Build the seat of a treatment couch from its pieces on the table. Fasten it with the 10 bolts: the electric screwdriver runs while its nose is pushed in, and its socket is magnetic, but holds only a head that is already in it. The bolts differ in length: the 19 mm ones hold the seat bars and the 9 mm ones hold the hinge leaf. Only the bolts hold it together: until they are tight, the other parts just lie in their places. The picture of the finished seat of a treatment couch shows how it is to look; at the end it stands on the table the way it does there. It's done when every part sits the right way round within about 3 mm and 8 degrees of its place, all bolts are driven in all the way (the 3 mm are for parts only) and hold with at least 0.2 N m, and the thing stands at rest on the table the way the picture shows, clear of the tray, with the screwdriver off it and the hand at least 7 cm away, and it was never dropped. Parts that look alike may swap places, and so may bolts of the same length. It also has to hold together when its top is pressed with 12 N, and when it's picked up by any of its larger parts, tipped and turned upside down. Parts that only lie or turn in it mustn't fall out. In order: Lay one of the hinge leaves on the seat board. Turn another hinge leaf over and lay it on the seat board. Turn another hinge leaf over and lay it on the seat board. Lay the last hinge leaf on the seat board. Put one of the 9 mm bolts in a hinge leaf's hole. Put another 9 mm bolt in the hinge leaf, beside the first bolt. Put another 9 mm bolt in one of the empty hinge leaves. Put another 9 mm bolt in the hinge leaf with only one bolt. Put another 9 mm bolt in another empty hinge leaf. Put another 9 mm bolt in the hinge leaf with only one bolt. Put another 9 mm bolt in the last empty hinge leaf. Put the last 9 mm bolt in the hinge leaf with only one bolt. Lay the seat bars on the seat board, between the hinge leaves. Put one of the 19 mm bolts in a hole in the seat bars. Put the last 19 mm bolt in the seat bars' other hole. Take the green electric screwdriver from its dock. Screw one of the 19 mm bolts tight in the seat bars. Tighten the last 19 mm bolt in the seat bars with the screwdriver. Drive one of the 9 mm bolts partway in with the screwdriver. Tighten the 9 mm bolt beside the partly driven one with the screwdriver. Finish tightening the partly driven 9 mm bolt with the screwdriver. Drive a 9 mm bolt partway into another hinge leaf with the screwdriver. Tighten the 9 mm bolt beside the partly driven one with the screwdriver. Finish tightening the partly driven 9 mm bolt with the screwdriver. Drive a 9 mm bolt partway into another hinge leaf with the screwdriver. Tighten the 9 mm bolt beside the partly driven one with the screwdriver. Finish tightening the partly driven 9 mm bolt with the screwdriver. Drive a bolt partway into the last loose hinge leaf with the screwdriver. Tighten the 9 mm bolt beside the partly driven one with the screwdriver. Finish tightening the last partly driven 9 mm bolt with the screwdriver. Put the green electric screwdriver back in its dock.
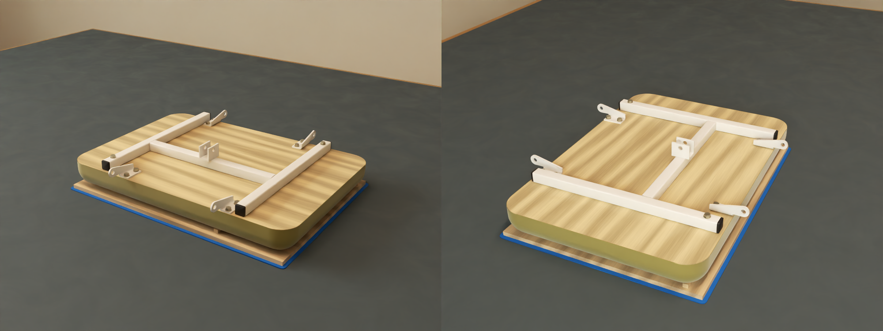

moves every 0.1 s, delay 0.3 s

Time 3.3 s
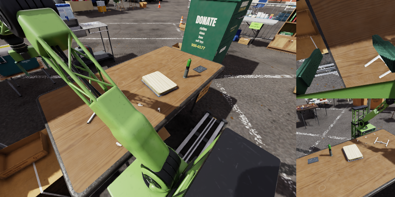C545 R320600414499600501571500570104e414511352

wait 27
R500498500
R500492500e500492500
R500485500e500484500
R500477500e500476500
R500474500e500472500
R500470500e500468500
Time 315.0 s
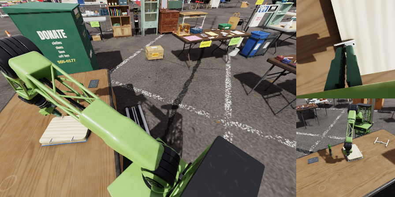C545 R324689386527596504511501401006e381546350

R500503500
hold
hold
hold
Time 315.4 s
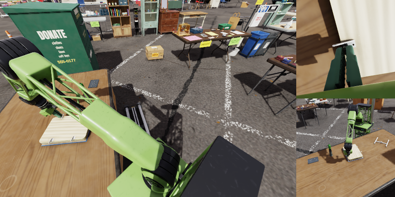C545 R324690386527596504511501401006e381547350

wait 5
R500501500
R500503500
R500503500
R500502500
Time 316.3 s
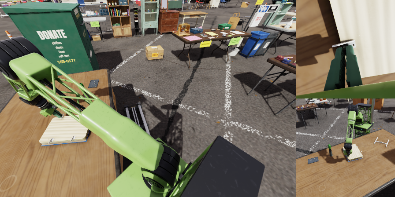C545 R324691386527596504511501401006e380547350

hold
hold
hold
hold
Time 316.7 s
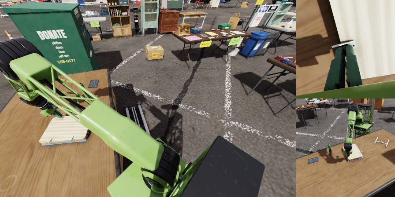C545 R324692386527596504511501401006e380548350

hold
hold
R500501500500500500514
R500501500500500500504
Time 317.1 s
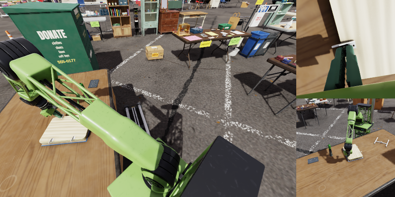C545 R324691386527596504511501401006e380548350

hold
hold
R500499500
R500497500
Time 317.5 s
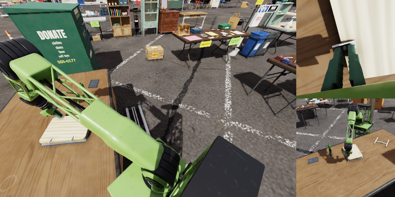C545 R324692386527596504511501401010e380548350

R500494500
R500490500
R500488500500500500526
R500488500
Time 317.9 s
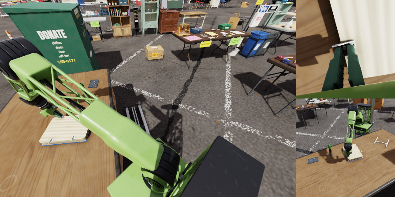C545 R324690386527596504511501401010e381547350

R500490500
R500493500
hold
hold
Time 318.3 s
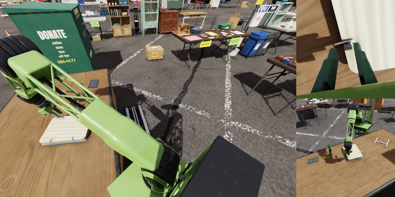C545 R324686386527596504511501401037e382544349

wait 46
R500499500
R500498500
R499495500
R499493500
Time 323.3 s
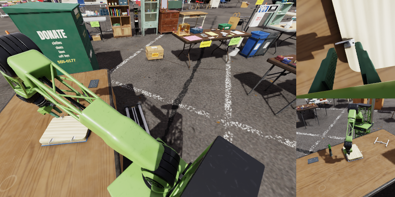C545 R324685386527596504511501401036e383543349

R500491500
R501492500
R500494500
R500497501
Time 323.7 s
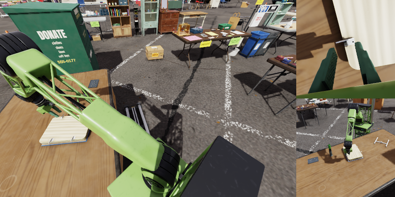C545 R323682386527596504511501401036e383542349

R500498501
R500499500
hold
hold
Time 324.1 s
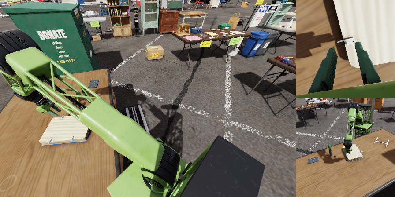C545 R324680386527596504511501401036e384541348

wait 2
B502499501
B508496507
B518491516
B528485526
B538479535
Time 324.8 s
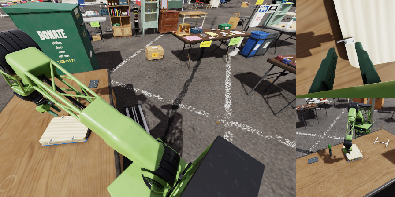C545 R324680386527596504511501401036e384541348

B545474542
B551469548
B553466551
B554462553
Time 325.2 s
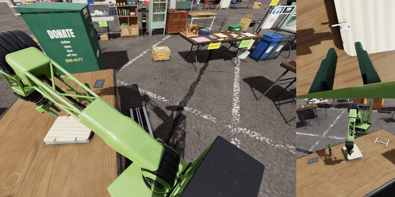C545 R324680386527596504511501401036e382541349

B552460553
B548460551
B543461547
B536465541
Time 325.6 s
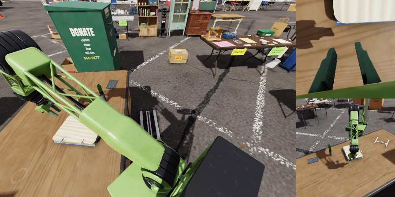C545 R324680386527596504511501401036e382541349

B529470534
B521477525
B513485516
B505494507
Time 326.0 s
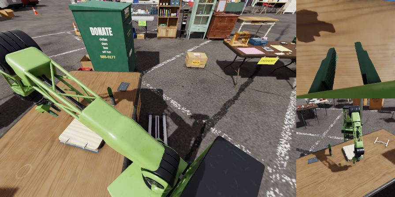C545 R324680386527596504511501401036e384541348

hold
hold
hold
hold
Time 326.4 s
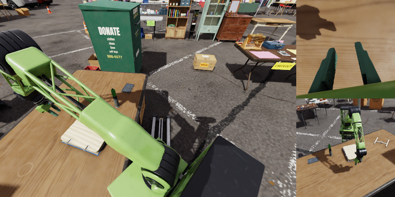C545 R324680386527596504511501401036e384541348

hold
hold
hold
hold
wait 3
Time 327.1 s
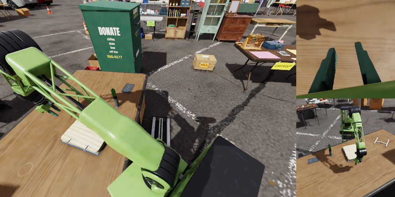C545 R324680386527596504511501401036e384541348

hold
R502500501499499500500
R505501504498498501500
R511501509495495502500
R518501514492491503500
R527502520489487503500
R533503525486484504500
R537504528484483505500
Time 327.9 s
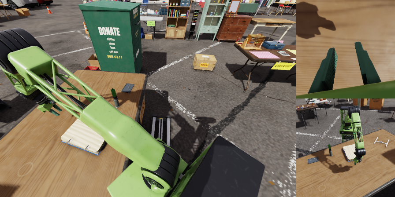C545 R326680388525597501515498401036e386540351

R538504529484482506500
R539503529484482506500
R540503530483482505500
R540503530483482505500
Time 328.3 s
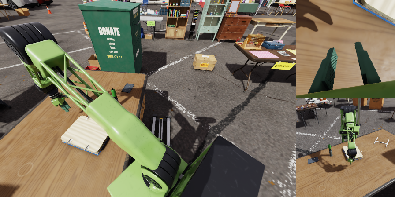C545 R339681398521597488537480409036e395538363

R540504529484482505500
R540502529484481505500
R540502529484481505500
R541503530483482505500
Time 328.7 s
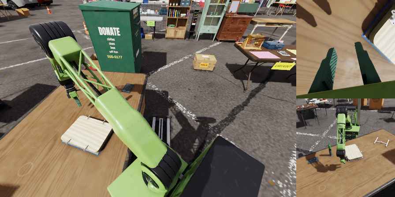C545 R357683411519593469561464429036e405540380

R542502530483482505500
R541503530484482505500
R540503529484481505500
R541502530484481505500
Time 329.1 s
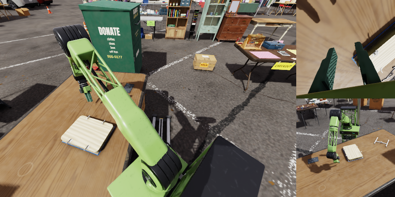C545 R374683423523586453580456459036e414547395

R541502532484482504500
R542501532484482504500
R541502531484481505500
R542501531484481505500
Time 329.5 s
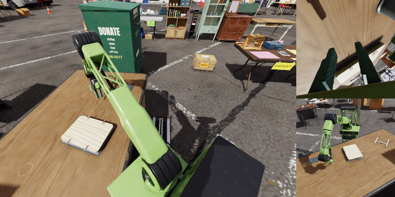C545 R394684438532573440591458497036e423560412

R542501532484481504500
R542502532484481504500
R542502532484481505500
R542502533484481505500
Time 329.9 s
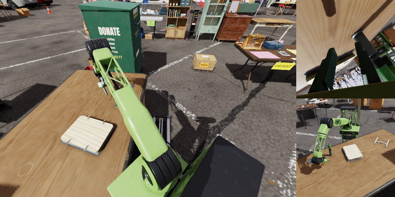C545 R412685452544561434590468531036e430571423

R541504533484482504500
R536506530486484503500
R530507525489486503500
R520506517493490502500
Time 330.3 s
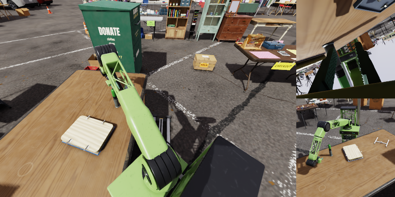C545 R428685465556550435581484557036e434579429

R512506510496494501500
R505505504498497500500
R501503501
hold
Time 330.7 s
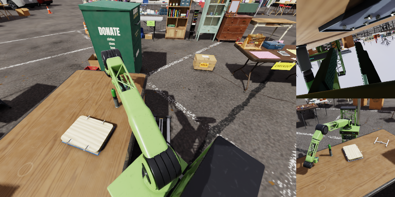C545 R441689476567542438568499573036e439589435

hold
hold
hold
hold
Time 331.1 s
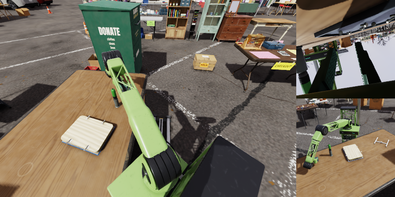C545 R442690477568541439567500574036e439590435

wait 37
R500501500
R500503500500499500477
R500506500
R500508500500499500500
R500509501500499500500
R500509500500499500500
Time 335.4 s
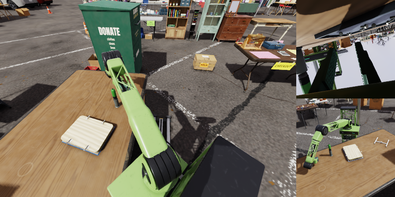C545 R442691477568541440566500575022e438591435

R500508500
R500506500
R500505500
R500504500
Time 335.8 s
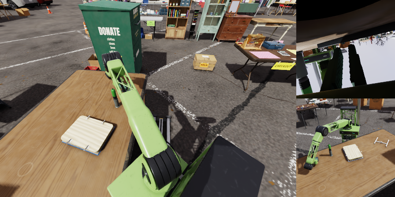C545 R442694477569541440565500576013e438593436

R500503501
hold
R500501500
hold
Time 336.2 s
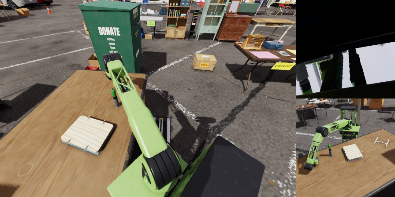C545 R442696477569541440565500576013e437595436

hold
hold
hold
R500501500500500500487
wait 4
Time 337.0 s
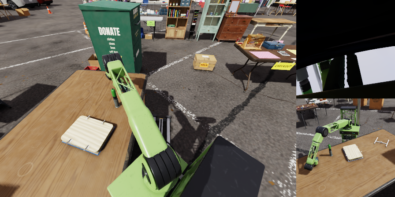C545 R442696477569541440565500576006e437595436

hold
hold
hold
hold
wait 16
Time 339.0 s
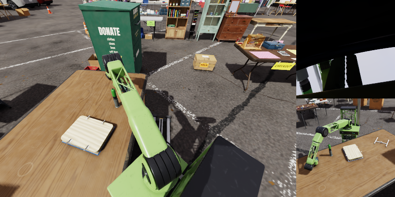C545 R442696477569541440565500576006e437595436

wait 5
R500499500
R500497500
R500493499
R497489497502502500500
R494486492504504499500
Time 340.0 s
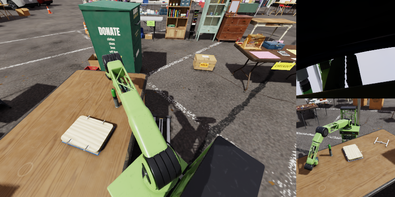C545 R442696477569541440565500576006e437595436

R489486482507508498500
R483488473511513497500
R477490465515518497500
R472493460517521497500
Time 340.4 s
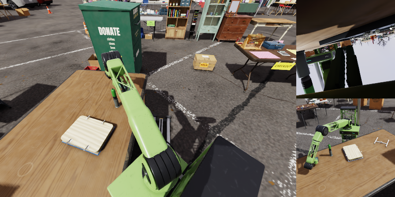C545 R440691474567543440568496573006e437588434

R470495457518522496500
R469496457519523496500
R469497457520523496500
R469496458520523496500
